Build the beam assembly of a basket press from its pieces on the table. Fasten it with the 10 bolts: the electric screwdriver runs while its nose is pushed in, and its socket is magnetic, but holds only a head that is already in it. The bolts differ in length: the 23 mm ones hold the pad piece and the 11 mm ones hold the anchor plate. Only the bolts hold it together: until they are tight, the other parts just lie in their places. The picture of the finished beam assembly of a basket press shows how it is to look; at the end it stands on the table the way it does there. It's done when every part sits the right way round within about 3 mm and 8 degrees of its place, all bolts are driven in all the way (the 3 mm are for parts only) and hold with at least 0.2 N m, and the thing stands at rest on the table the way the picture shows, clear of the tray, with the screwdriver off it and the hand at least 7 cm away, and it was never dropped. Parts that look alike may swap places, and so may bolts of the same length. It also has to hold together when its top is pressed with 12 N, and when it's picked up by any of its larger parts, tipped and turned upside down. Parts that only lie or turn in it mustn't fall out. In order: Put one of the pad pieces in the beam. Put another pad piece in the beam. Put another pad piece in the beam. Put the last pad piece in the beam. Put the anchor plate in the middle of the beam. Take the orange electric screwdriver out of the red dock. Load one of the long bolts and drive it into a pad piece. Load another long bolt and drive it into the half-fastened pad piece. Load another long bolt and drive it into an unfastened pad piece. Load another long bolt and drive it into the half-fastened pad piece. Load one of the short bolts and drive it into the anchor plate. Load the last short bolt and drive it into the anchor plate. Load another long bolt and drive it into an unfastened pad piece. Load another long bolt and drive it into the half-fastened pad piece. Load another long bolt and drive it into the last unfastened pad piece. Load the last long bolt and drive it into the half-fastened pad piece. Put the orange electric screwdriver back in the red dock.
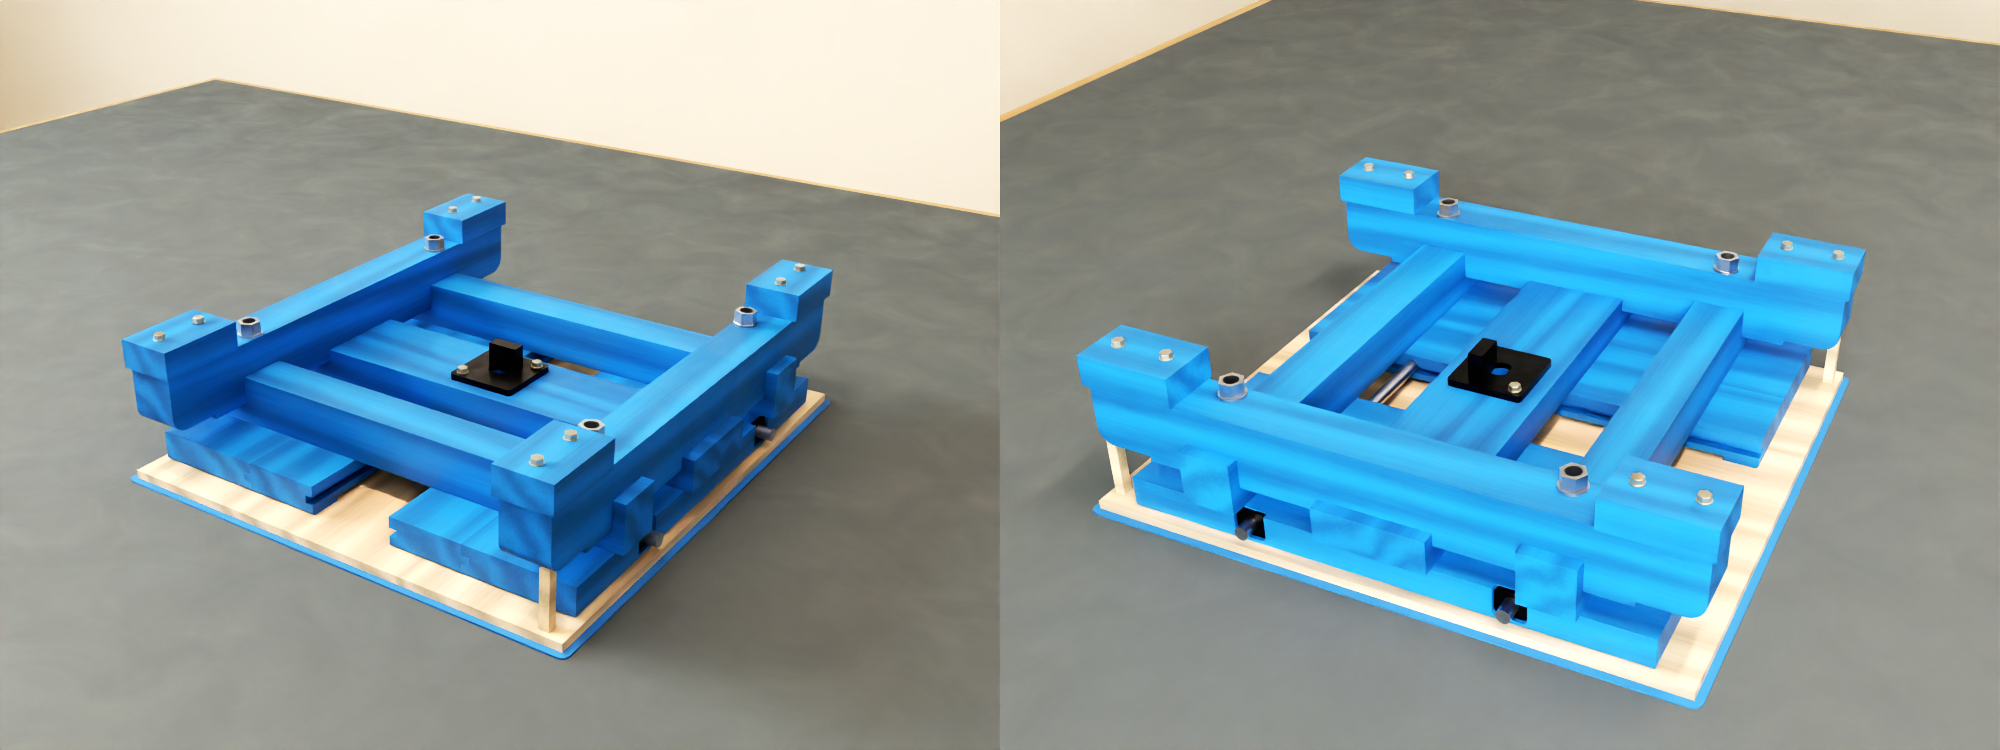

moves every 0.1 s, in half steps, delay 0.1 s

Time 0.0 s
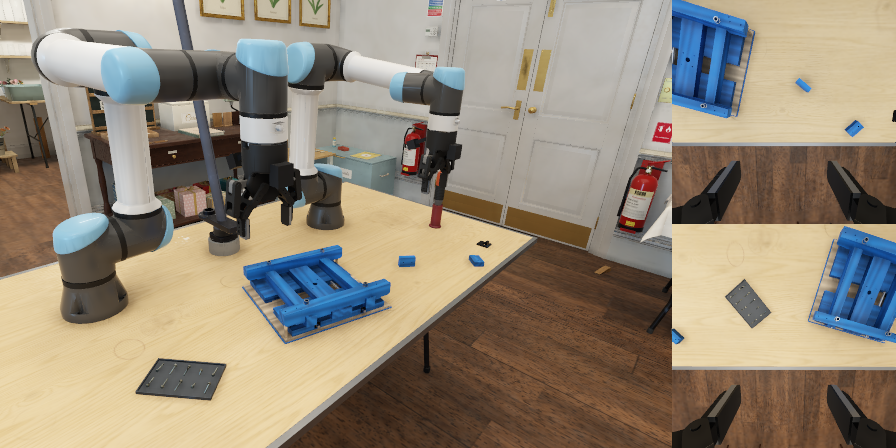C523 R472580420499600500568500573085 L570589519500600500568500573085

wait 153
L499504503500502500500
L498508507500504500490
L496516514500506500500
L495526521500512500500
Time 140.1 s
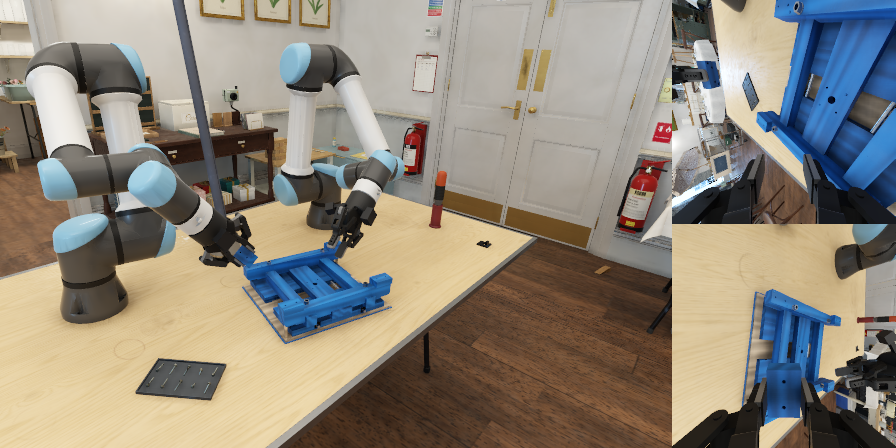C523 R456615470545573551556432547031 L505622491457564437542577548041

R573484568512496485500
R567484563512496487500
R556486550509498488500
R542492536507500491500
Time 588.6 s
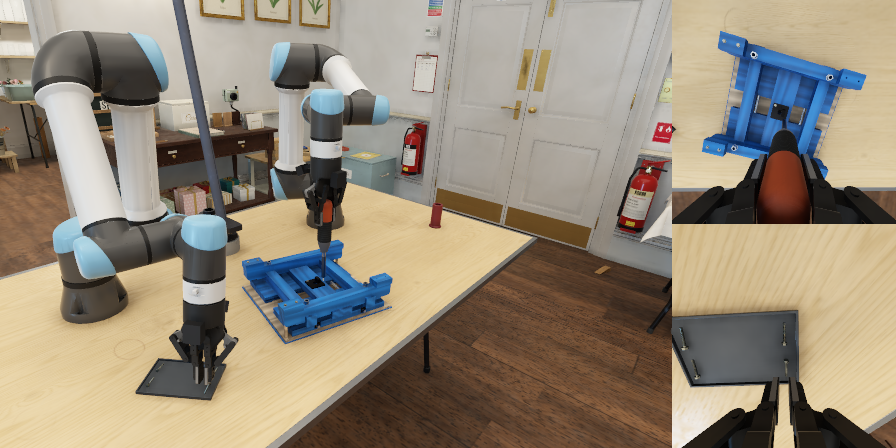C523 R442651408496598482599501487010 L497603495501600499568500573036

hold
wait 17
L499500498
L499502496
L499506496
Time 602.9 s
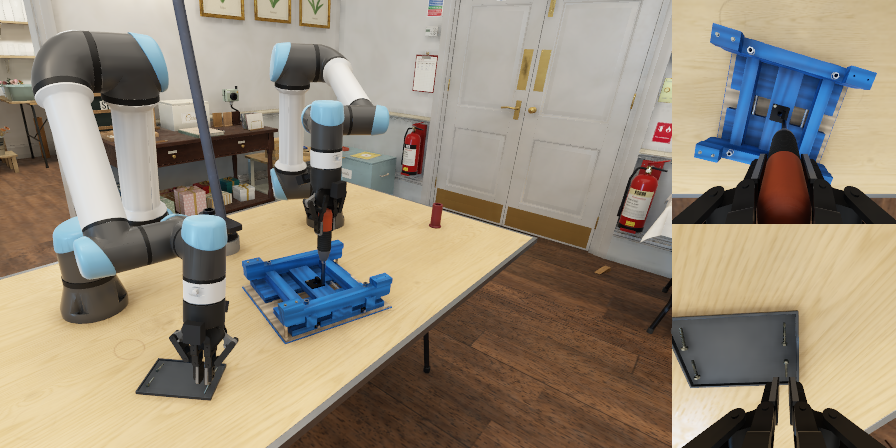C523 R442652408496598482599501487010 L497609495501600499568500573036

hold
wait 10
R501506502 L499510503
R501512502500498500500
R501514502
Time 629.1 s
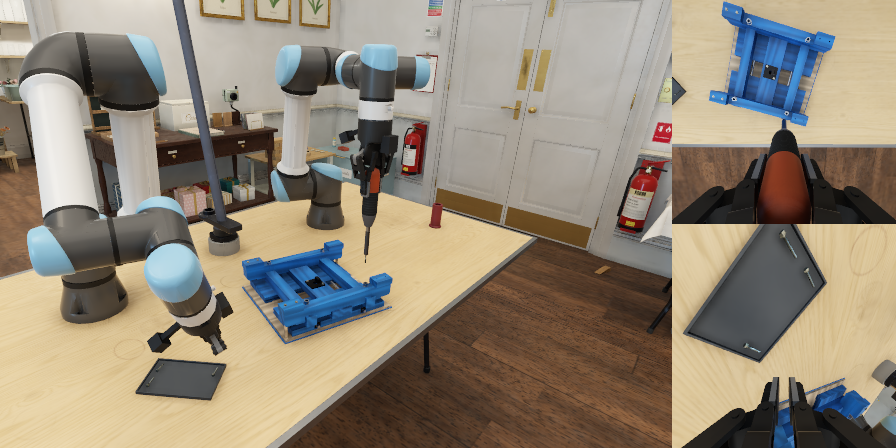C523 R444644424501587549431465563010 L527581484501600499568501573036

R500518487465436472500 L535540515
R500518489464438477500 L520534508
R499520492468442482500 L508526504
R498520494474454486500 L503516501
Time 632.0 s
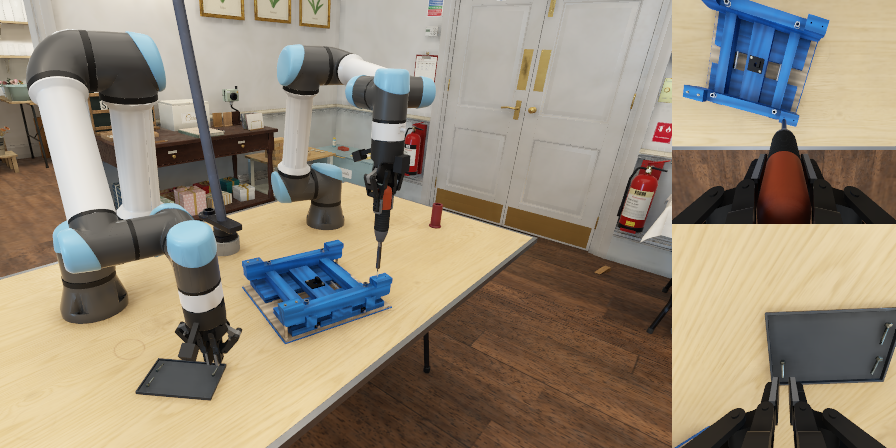C523 R444652421501599517401499511010 L532590486501600499568500573036

L500508500
L500508500
L500512500
L500514500
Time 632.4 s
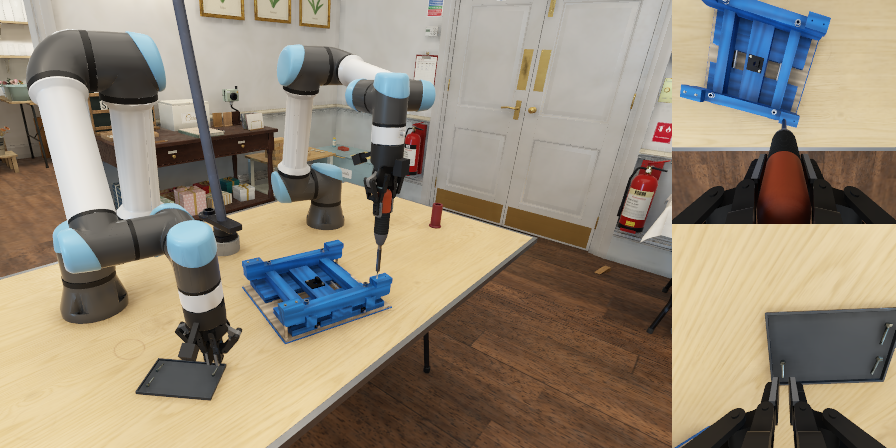C523 R444652421501599517401499511010 L532593486501600499568500573036

L500516500
L500516500
L499518503
L500516500
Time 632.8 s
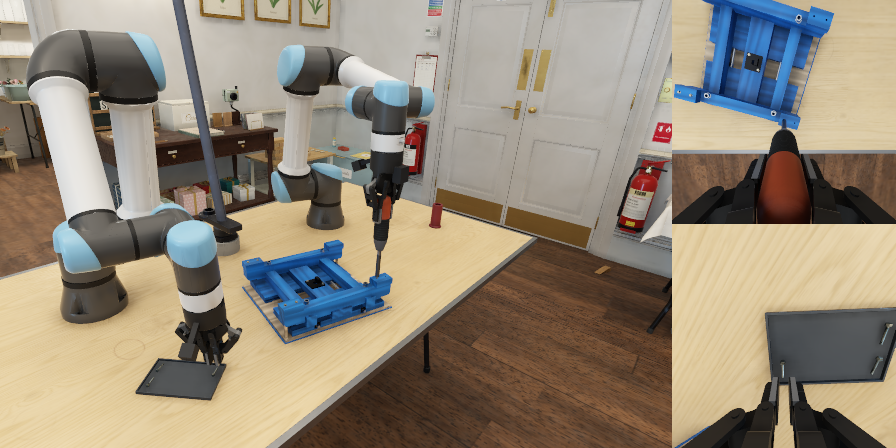C523 R444652421501599517401499511010 L532597486501600499568500573036

L500516500
L502512499
L503510501
hold
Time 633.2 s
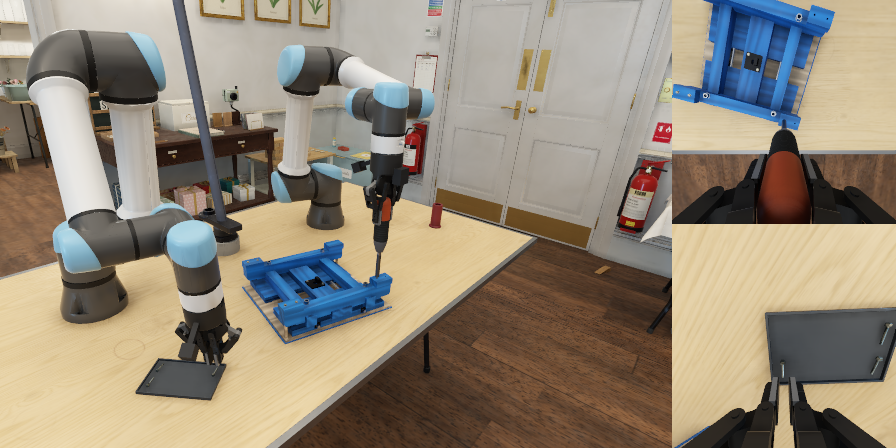C523 R444652421501599517401499511010 L532597486501600499568500573036

L501508504
L499510504
L497510503
L496510501
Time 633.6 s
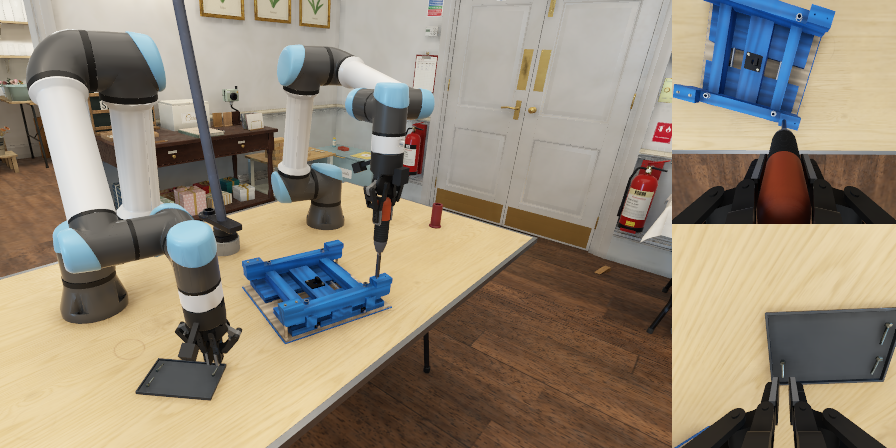C523 R444652421501599517401499511010 L532597486501600498568501573036

hold
L497512499
L499512498
L501512497
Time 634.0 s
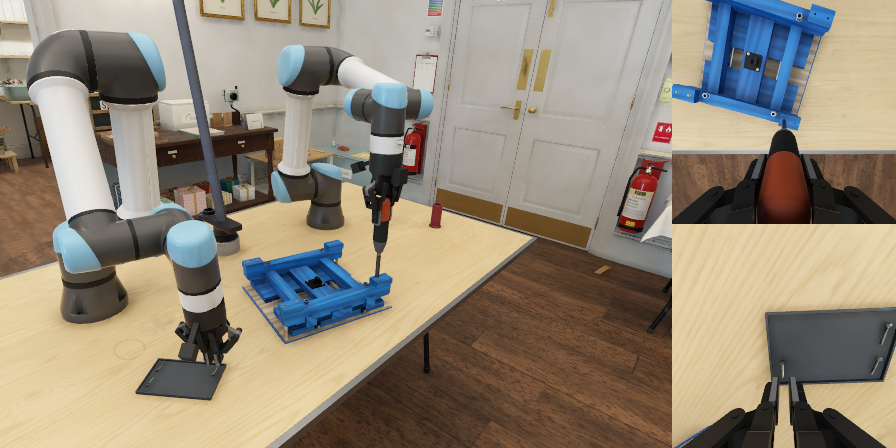C523 R444652421501599517401499511010 L532597486502600499568500573036

hold
L501510502
hold
hold
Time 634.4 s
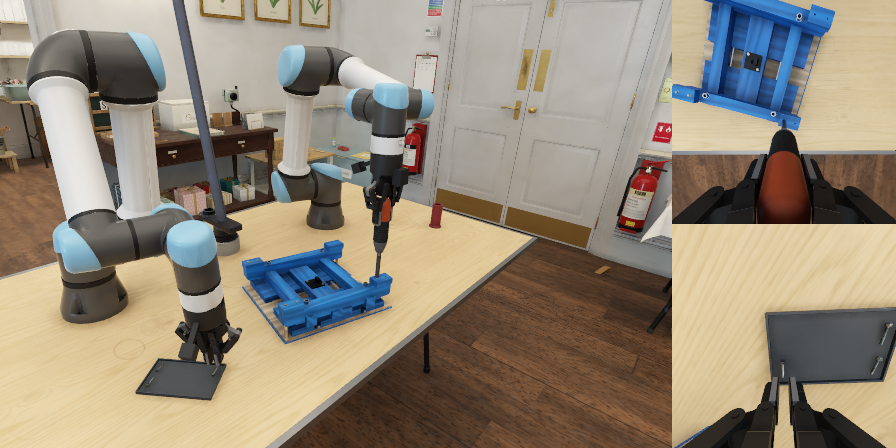C523 R444652421501599517401499511010 L532597486501600499568500573036

hold
hold
hold
hold
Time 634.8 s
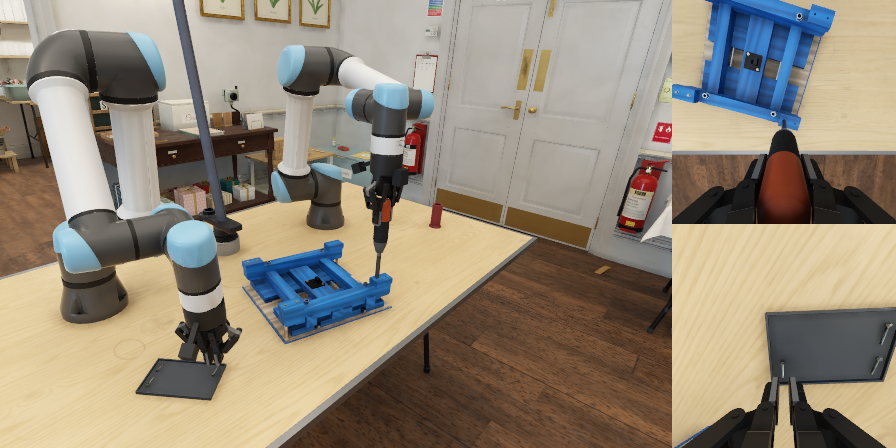C523 R444652421501599517401499511010 L532598486501600499568500573036

L501510502
hold
hold
L498510501
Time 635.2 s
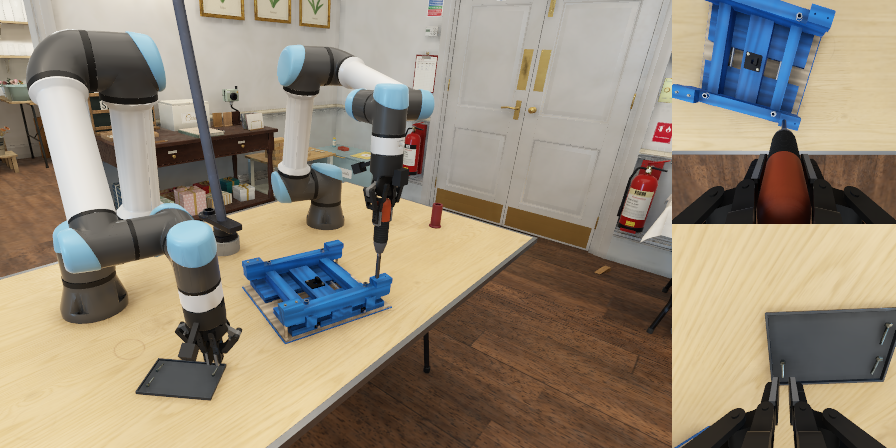C523 R444652421501599517401499511010 L532598486501600499568500573036

hold
hold
L501510502
hold
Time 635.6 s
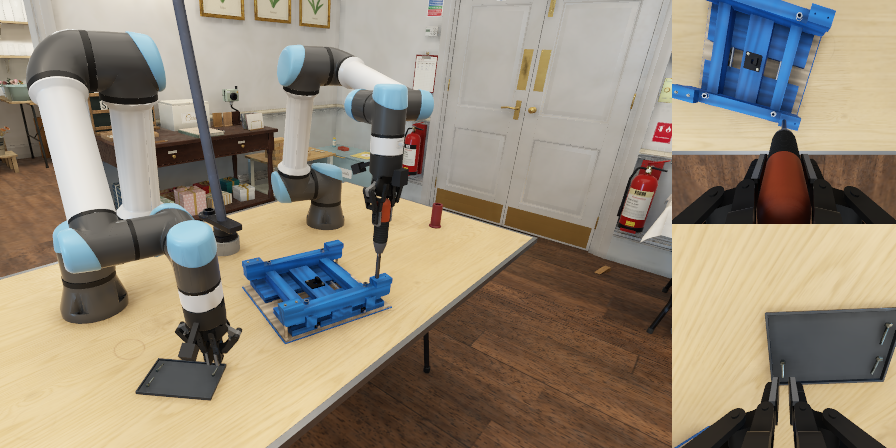C523 R444652421501599517401499511010 L532598486501600499568500573036

L500510500
hold
L500512500
hold
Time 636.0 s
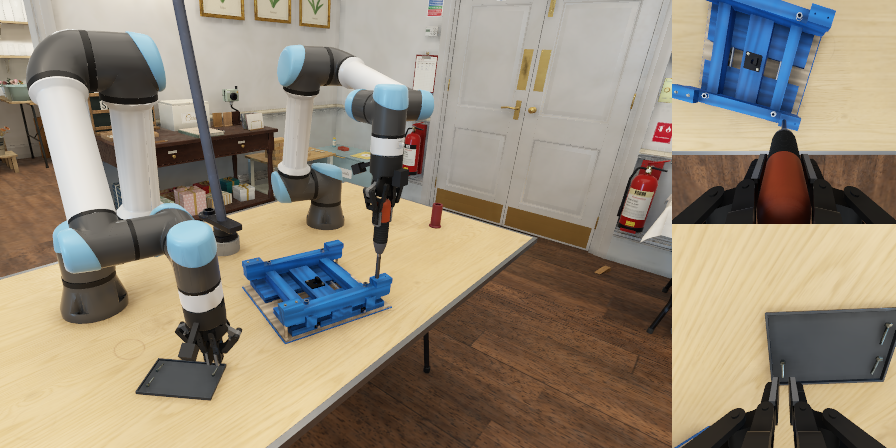C523 R444652421501599517401499511010 L532598486501600499568500573036

hold
hold
hold
hold
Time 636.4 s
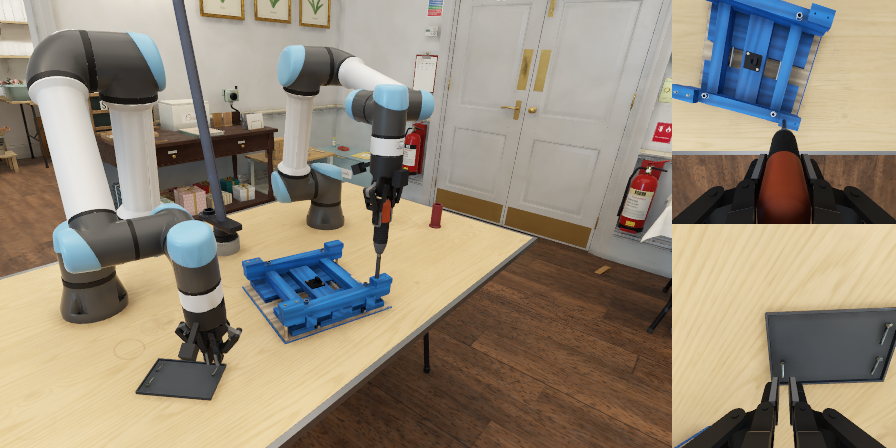C523 R444652421501599517401499511010 L532598486501600499568500573036

hold
hold
hold
hold
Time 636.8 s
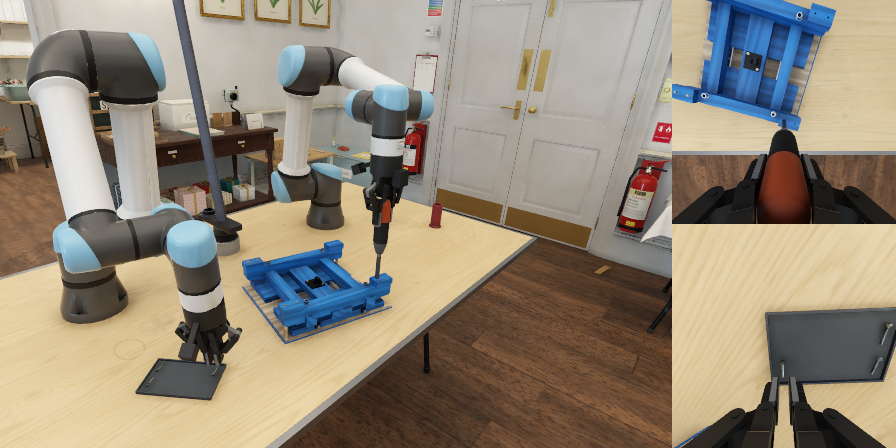C523 R444652421501599517401499511010 L532598486501600499568500573036

hold
hold
L499510503
hold
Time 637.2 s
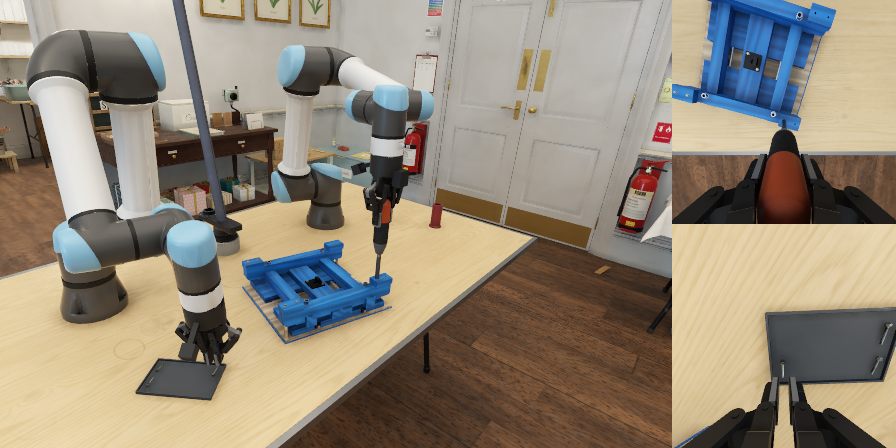C523 R444652421501599517401499511010 L532598486501600499568500573036

hold
L500510500
hold
hold
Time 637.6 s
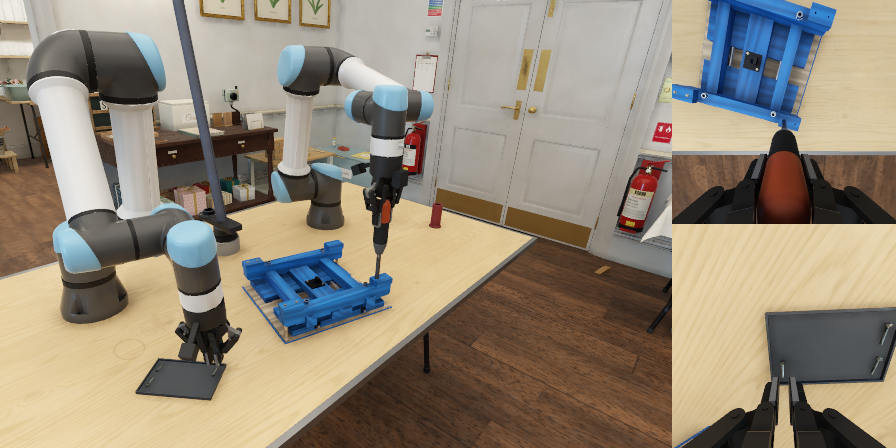C523 R444652421501599517401499511010 L532599486501600499568500573036

hold
L500510500
hold
hold
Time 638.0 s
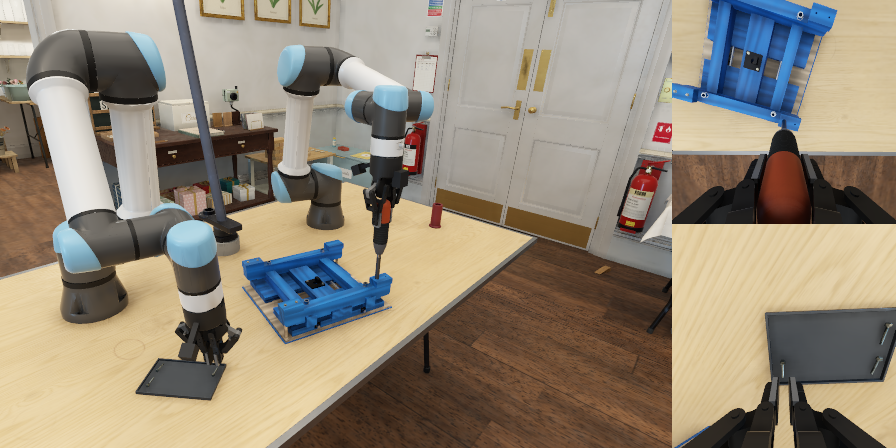C523 R444652421501599517401499511010 L532599486501600499568500573036

hold
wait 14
R500502500
R500508500
R500512500500498500500
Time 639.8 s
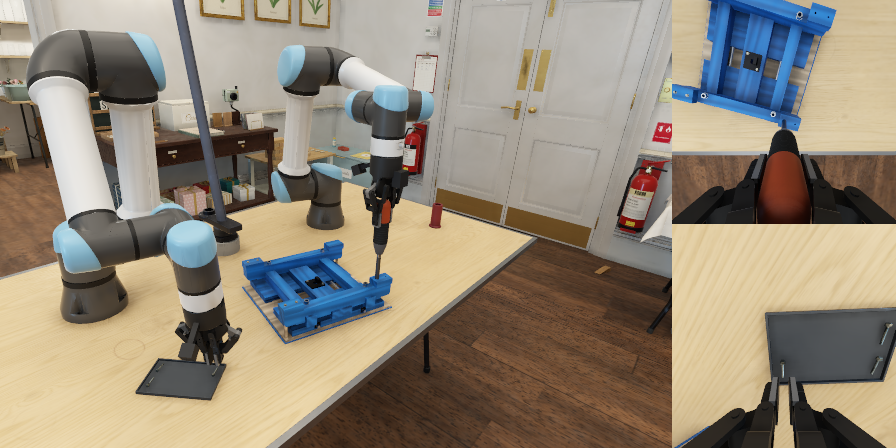C523 R444652421501599517401499511010 L532599486501600499568500573036

R499514498
R499512498500498500500
R500512500
R500508500
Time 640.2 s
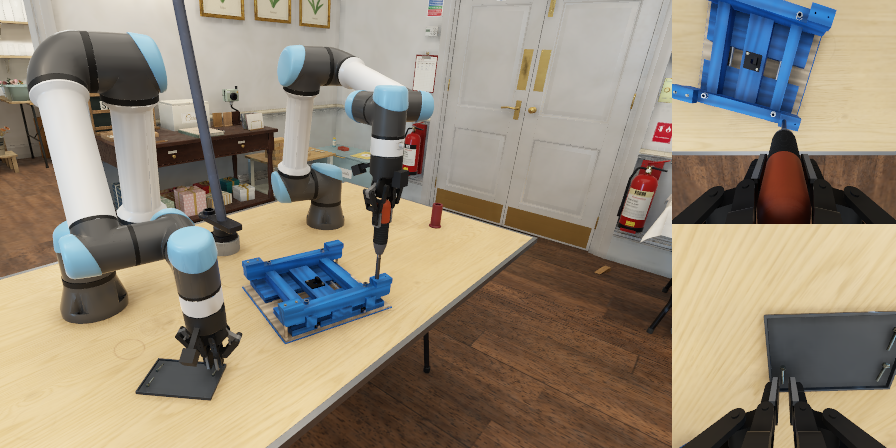C523 R444655421501598517400499510010 L532599486501600499568500573036

R500506500
R500506500
R496504501
R494504502500502500500
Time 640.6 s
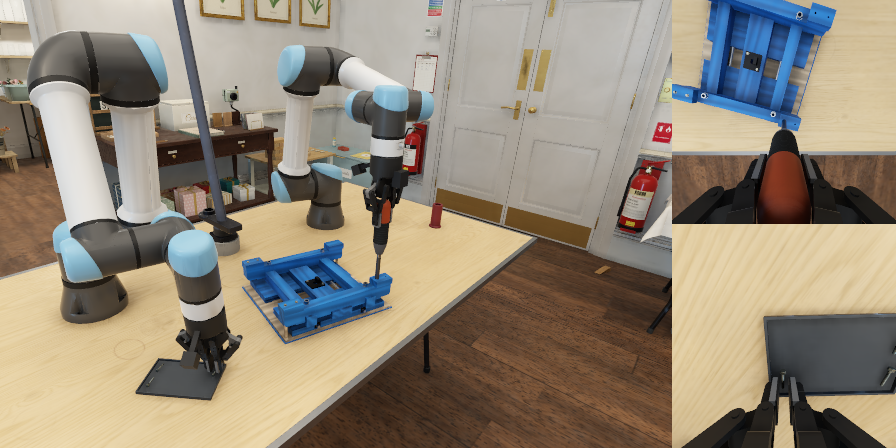C523 R444656421501598517400499510010 L532599486501600499568500573036

R494502500500506500500
R494502500500510500500
R494500502500514500500
R496500501500516500500
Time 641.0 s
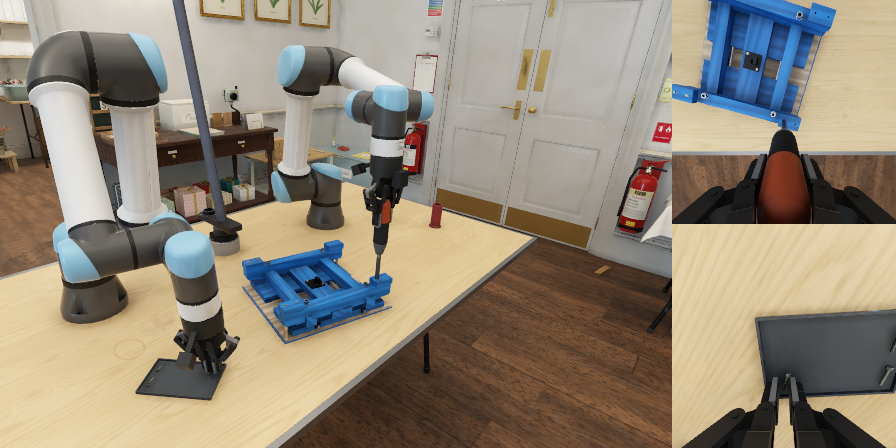C523 R442657421502598517401499515010 L532599486501600499568500573036

R496500501500516500500
R496500501498514501500
R500500500492508503500
R503502501486506503500
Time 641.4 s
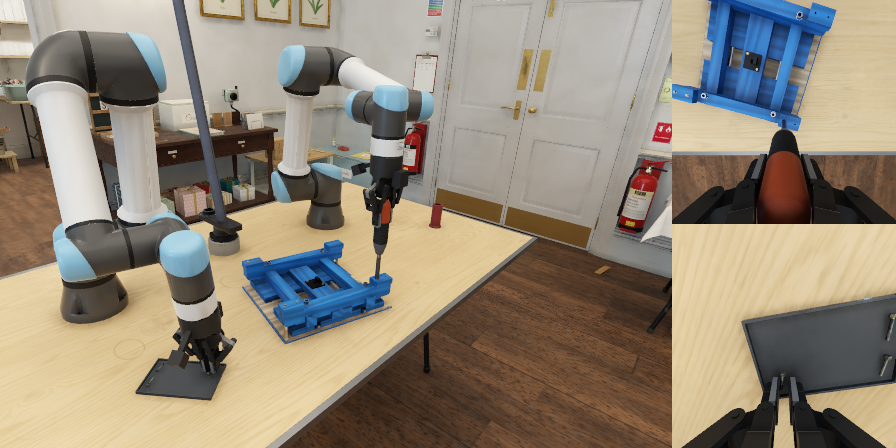C523 R441656422503599516404499526010 L532599486501600499568500573036

R503504501477508506500
R503504501475508509500
R501504502485504505500
hold
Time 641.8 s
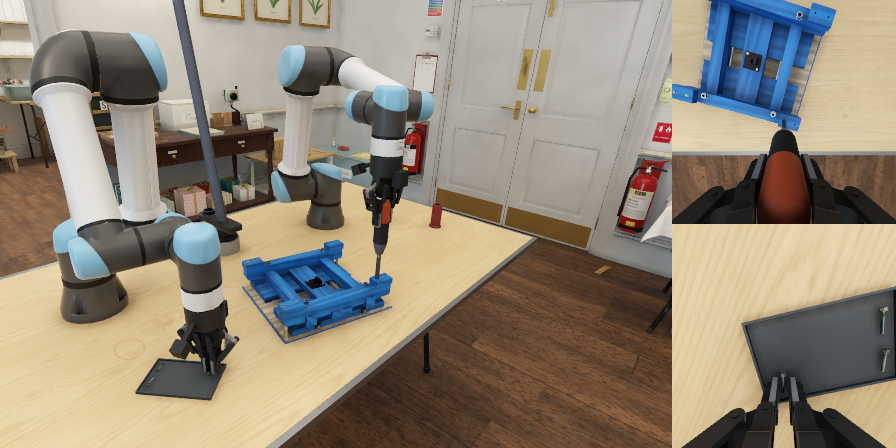C523 R442657422499600501405499531010 L532599486501600499568500573036

hold
R500502500
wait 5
R500502500500500500503
R500502500500500500503
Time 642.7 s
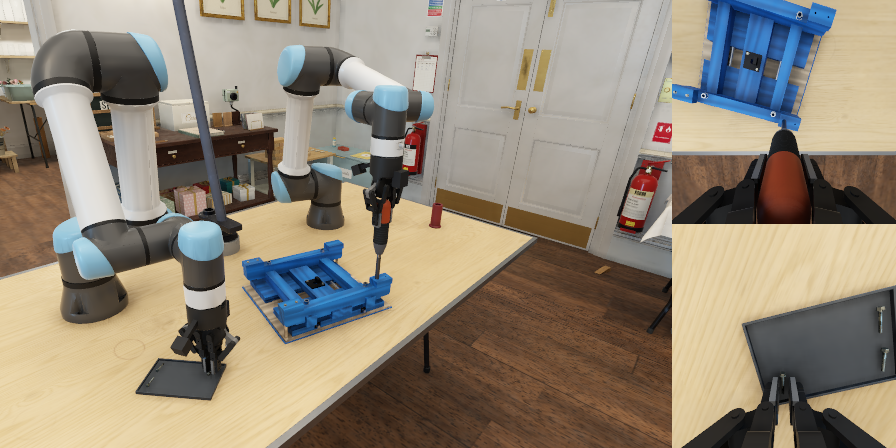C523 R442657422499600500405499531010 L532599486501600499568500573036

R500502500500500500495
hold
hold
hold
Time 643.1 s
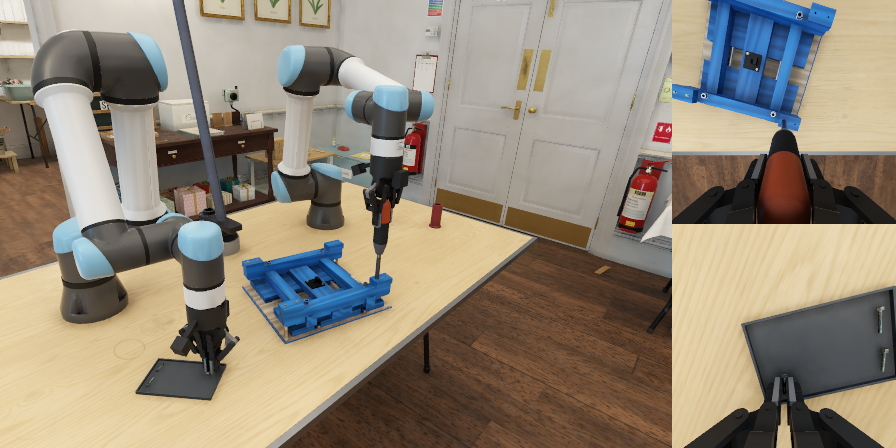C523 R442657422499600500405499531005 L532599486501600499568500573036

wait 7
R500502500500500500494
hold
hold
hold
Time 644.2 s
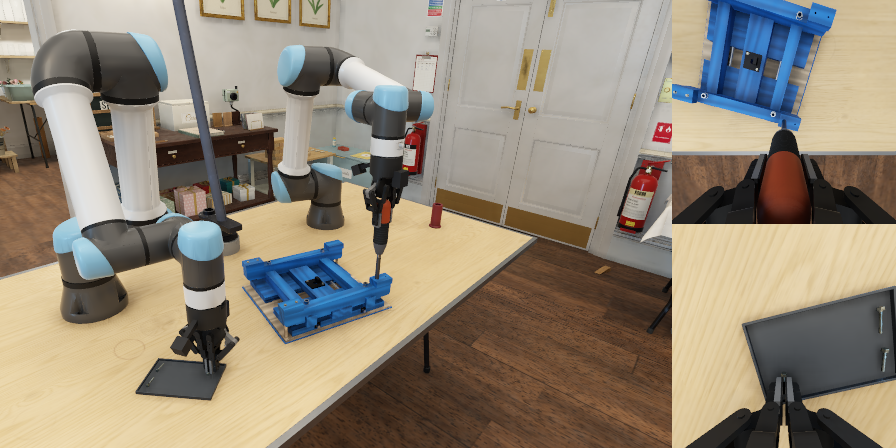C523 R442657422499600500405499531002 L532599486501600499568500573036

hold
hold
hold
hold
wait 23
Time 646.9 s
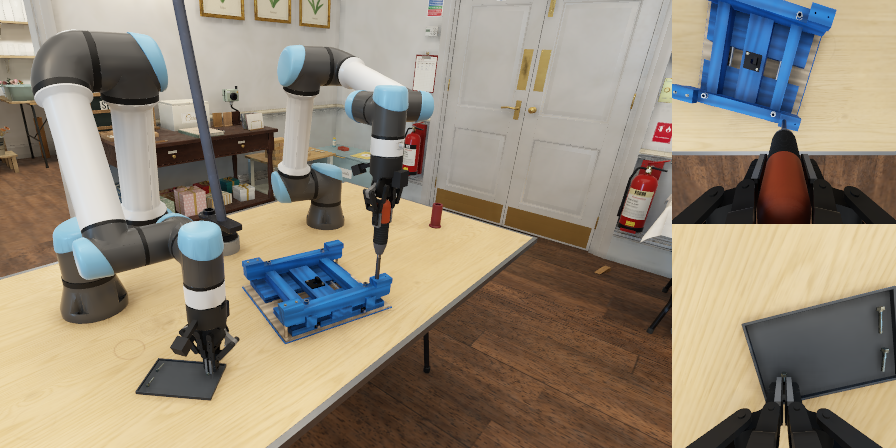C523 R442657422499600500405499531002 L532599486501600499568500573036

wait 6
R500500500
R500494500 L499506503
R501486502503506501500 L499498503
R501478504509516501500 L498488501
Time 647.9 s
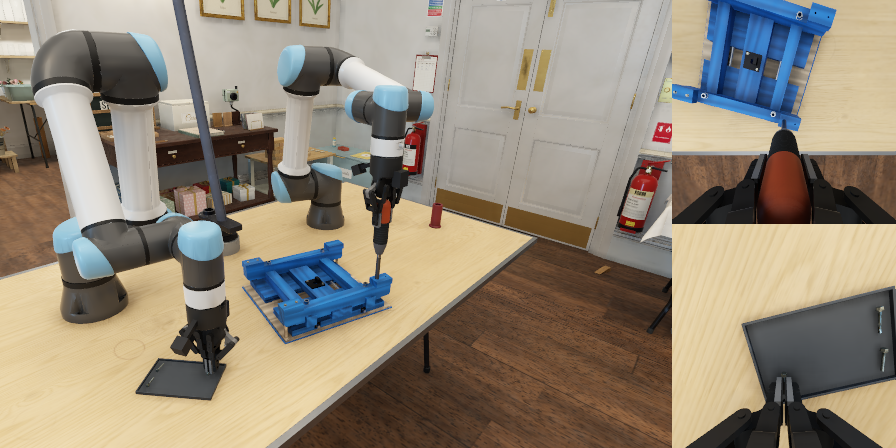C523 R442656422499600500405499532002 L532598486501600498568500573036

R499476504518530504500 L492476496
R498476507528544507500 L482456491
R500478511533556510500 L466442482
R501484515536564513500 L446444474
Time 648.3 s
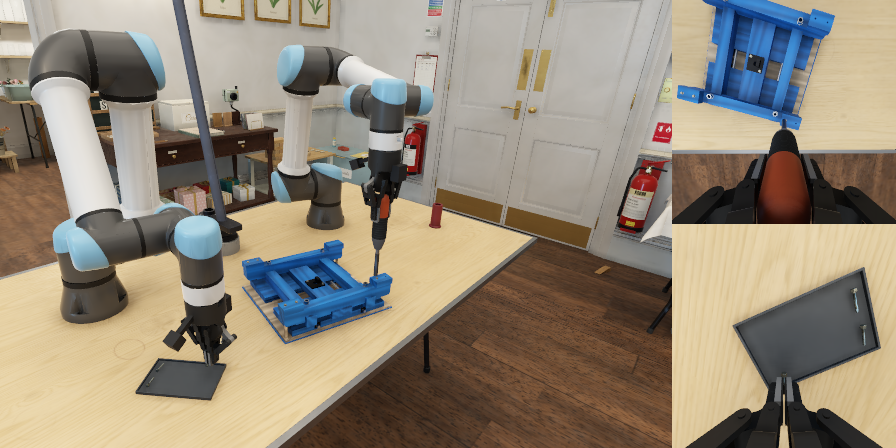C523 R442651423498599515417489555002 L529592485501600499568500573036

R501488515540568516500 L433450466
R500488517540568518500 L422456460
R500488517541566520500 L415464458
R500490519542566523500 L411470457
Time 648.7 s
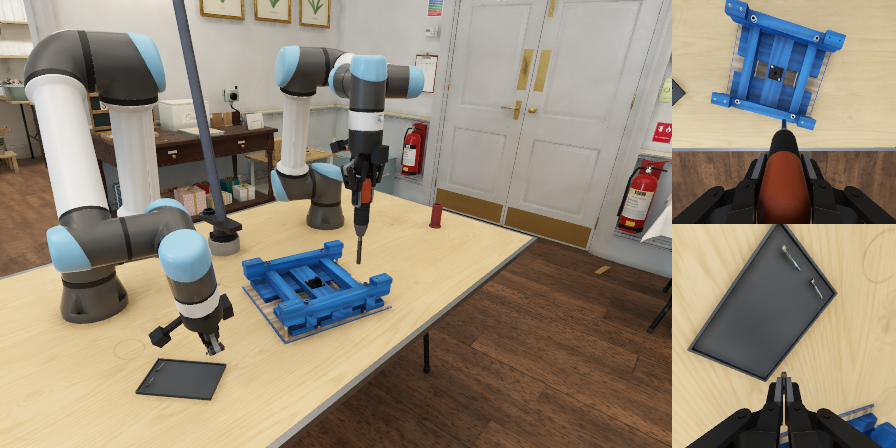C523 R442648427500591542456462581002 L514582477502600499568500573036

R502492518541564526500 L413476457
R502492518542564530500 L412480455
R502492516543562531500 L411484457
R500492519545562533500 L408486456
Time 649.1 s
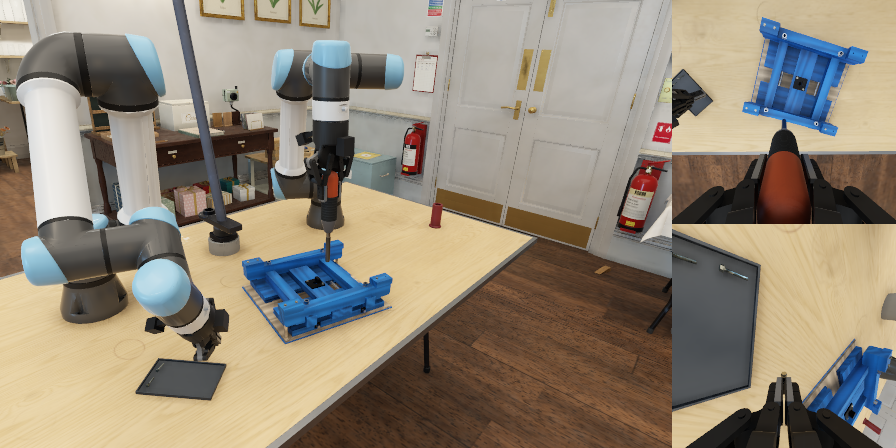C523 R442646431509575565507434575002 L495577467502600499568500573036

R502492516544558533500 L412488455
R502490516544556535500 L410490455
R502490516547554536500 L410494455
R503490516549554536500 L410498455
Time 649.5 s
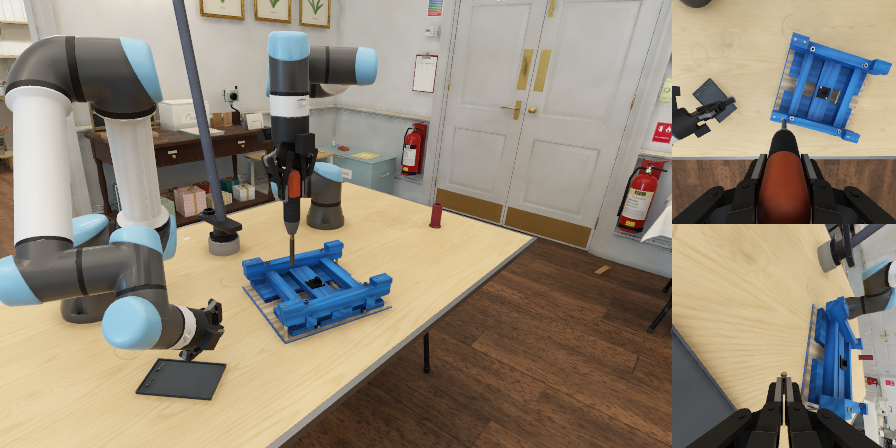C523 R443644435524556579552424538002 L475575457502600499568499573036

R502492516549552538500 L409504454
R501490515552550539500 L410510455
R501488515554546538500 L420520458
R500488513554544540500 L432532465
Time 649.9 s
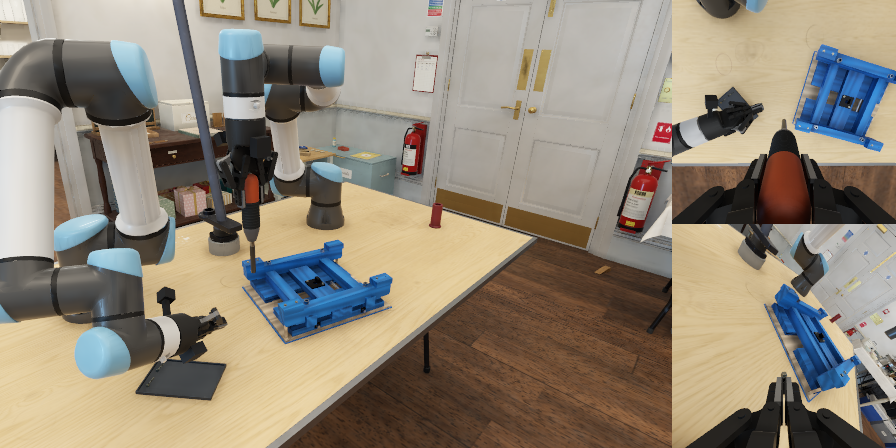C523 R443642438542535584578439486002 L455577448502600499568499573036

R501486510556542539500 L448540472
R503484509555538536500 L469540483
R503482508552534533500 L485532493
R501482504541528526500 L495520498
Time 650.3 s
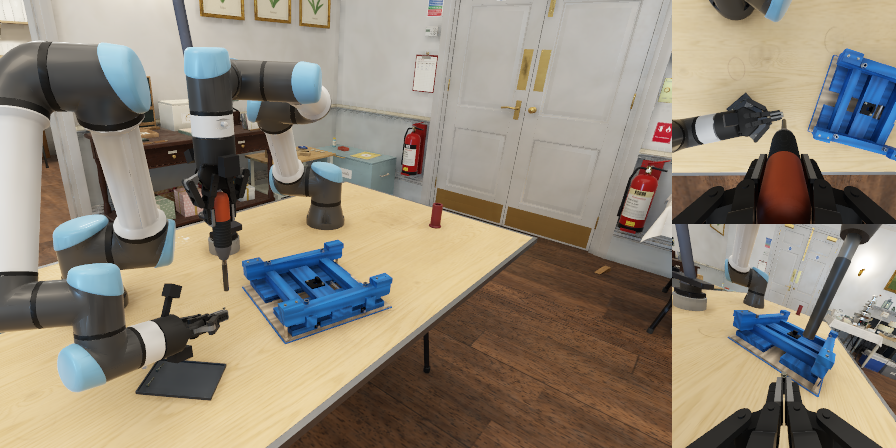C523 R444638441560516579580479444002 L445585442502600499568499573036

R501482502529518517500 L500510500
R501486502517510511500
R500492500508504504500
R499494498
